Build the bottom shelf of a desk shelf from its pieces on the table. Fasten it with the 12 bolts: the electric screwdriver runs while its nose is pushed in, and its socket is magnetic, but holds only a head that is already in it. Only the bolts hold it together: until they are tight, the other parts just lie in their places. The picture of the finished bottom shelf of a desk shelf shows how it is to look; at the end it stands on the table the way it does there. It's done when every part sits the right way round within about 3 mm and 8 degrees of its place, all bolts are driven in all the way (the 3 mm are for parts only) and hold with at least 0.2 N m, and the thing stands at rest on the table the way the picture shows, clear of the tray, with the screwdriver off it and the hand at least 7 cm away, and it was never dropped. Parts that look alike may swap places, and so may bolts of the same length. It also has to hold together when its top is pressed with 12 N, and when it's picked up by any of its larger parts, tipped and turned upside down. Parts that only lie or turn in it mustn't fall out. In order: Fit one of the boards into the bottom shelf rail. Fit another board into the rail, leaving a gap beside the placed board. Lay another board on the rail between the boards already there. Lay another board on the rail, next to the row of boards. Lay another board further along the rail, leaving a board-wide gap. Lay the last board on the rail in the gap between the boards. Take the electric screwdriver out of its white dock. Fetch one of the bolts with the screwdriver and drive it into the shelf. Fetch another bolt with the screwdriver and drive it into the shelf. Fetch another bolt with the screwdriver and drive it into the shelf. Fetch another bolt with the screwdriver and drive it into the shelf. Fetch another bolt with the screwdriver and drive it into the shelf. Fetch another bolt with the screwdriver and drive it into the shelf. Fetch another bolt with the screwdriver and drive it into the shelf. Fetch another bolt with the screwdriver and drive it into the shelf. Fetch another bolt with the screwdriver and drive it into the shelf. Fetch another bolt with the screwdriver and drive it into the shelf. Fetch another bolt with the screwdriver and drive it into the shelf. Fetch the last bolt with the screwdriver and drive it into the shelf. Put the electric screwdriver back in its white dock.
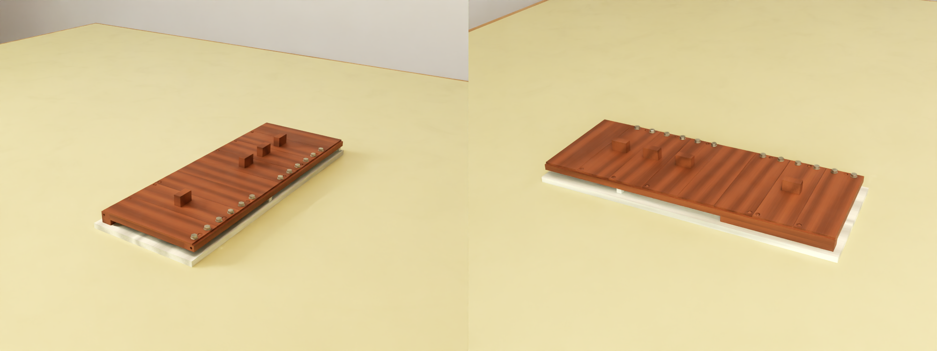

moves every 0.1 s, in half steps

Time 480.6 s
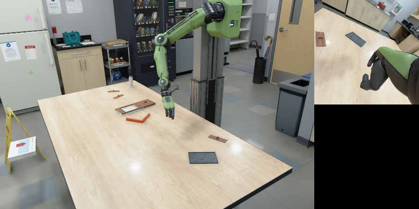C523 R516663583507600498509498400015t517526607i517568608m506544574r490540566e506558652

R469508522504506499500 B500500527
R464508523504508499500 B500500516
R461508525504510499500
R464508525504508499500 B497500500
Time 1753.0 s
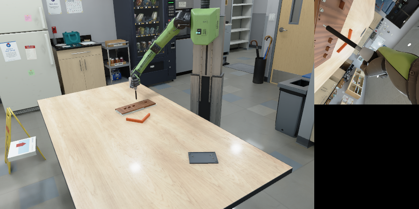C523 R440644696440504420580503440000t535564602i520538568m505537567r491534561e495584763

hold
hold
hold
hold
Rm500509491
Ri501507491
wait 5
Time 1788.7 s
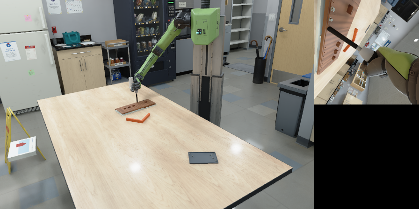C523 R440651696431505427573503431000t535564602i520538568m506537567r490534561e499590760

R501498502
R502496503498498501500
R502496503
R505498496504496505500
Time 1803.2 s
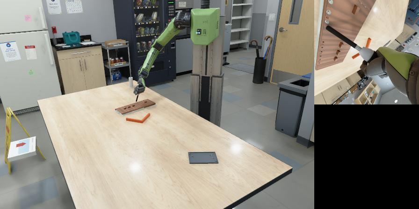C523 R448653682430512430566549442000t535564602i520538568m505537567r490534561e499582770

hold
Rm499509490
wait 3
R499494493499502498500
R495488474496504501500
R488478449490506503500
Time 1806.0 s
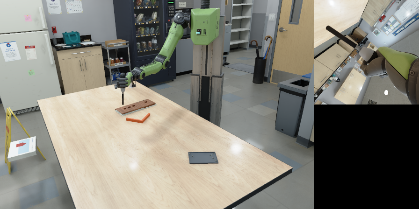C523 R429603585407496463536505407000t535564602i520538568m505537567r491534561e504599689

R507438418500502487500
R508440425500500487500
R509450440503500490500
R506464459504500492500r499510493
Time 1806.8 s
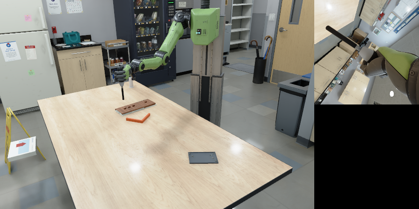C523 R430591569407504464536503407000t535564602i520538568m505537567r491534561e504588672

hold
hold
hold
B500500502
R509498493499498498500 B500500510
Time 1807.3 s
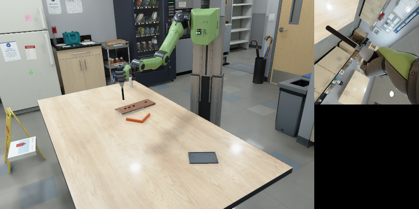C523 R431590569407504464536503407000t535564602i520538568m505537567r491534561e504588671

R528498474499496498500 B500500524
R553498451500492500500m501509491 B500500539
R571498438500490500500 B500500552
R576498438502490499500 B500500563
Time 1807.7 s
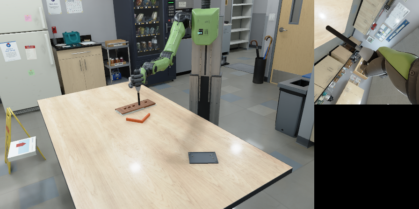C523 R462591541415504448553503415000t535564602i520538568m506537567r491534561e514586658

R570498450502490499500 B500500571
R560496466500492500500r498509492 B500500574
R544498481499494498500 B500500575
R525496493m500509490 B500500573
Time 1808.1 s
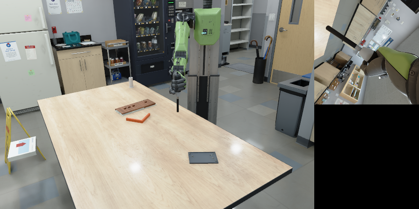C523 R515591513432504427573502432000t535564602i520538568m506537567r490534561e535582639

R506498501502500499500 B500500567
R483498508502502499500 B500500558
R458498515502506499500r499510493 B500500546
R436500519500508500500m499509491 B500500533
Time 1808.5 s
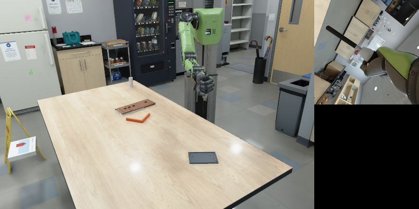C523 R543591505442504418582503442000t535564602i520538568m506537567r490534561e548583632

R419498520500510500500 B500500519
R409498523502510499500r500510493
R413496522502510499500
R434498519500508500500
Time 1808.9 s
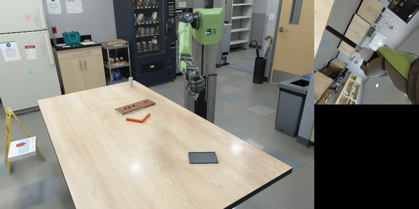C523 R530591509438504421579503438000t535564602i520538568m505537567r491534561e542587634

R463498511
R486498505
R497498502
R498498501502500499500
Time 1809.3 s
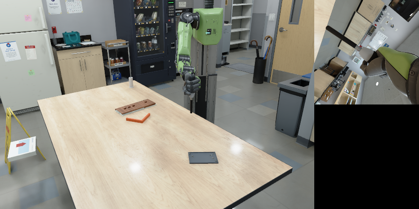C523 R526591510437503422578503437000t535564602i520538568m505537567r491534561e539588635

Rm500509490
hold
R503498500
R501498502
Rr499509492
Rm501509491
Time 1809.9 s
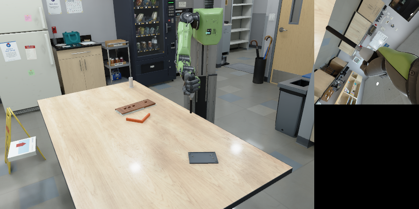C523 R526591510437504422578503437000t535564602i520538568m505537567r491534561e539588635

R501506502
R501520502e500520500
R503536500e500540500
R502546499e500554500
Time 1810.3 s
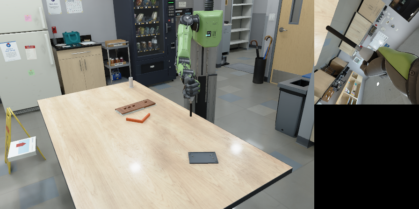C523 R526596510437504422578503437000t535564602i520538568m506537567r491534561e539592635

R502552499m500509491e502560499
R501562502r499510493e500568500
R501566502e500576500
R503564500e500582497
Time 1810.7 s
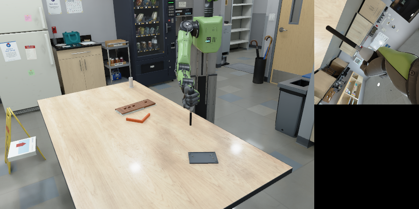C523 R526610510437504422578503437000t535564602i520538568m506537567r491534561e539602635

R502558499m499509491e500584497
R502550499e499582496
R502538499e499576496
R502524499e499562496
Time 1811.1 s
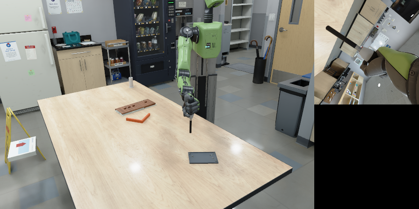C523 R526620510437504422578503437000t535564602i520538568m505537567r491534561e539613636

Re499544496
hold
hold
hold
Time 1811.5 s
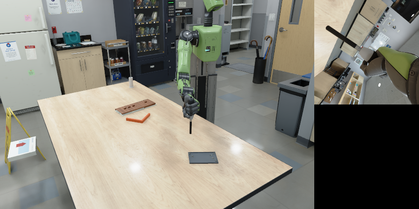C523 R526620510437504422578503437000t535564602i520538568m505537567r491534561e539618635

hold
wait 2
Rm500509490
R501504502
R501514502e500516500
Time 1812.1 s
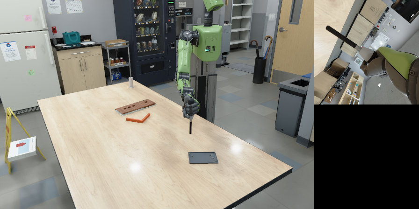C523 R526621510437504422578503437000t535564602i520538568m505537567r491534561e539618635

R503528500e502532499
R502542499e502546499
R502552499m501509491e502554499
R501560502e500564500
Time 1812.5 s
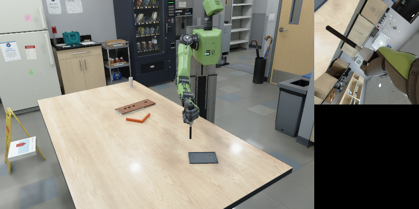C523 R526629510437504422578503437000t535564602i520538568m506537567r491534561e539626635

R501564502e500574500
R502564499e499580498
R502562499e500582497
R502554499e499584498
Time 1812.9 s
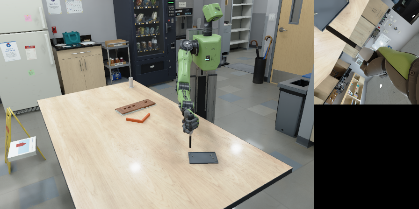C523 R526643510437504422578503437000t535564602i520538568m506537567r491534561e539636635

R502544499m500509491e498580497
R502530499e499568496
R502514499e499552496
Rm499509490
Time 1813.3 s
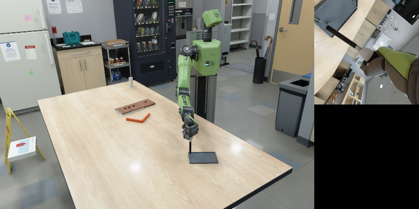C523 R526651510437504422578503437000t535564602i520538568m506537567r491534561e539646635

hold
hold
hold
hold
